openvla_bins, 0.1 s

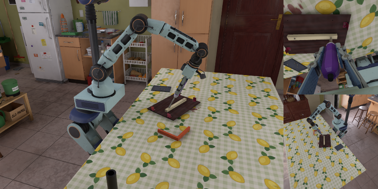R 226 -26 1324, -32 73 60, -48 42 -77, 28. Base. Camera 726, -3 -90 -43

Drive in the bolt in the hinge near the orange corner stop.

128 125 127 128 128 128 3 128 128 128
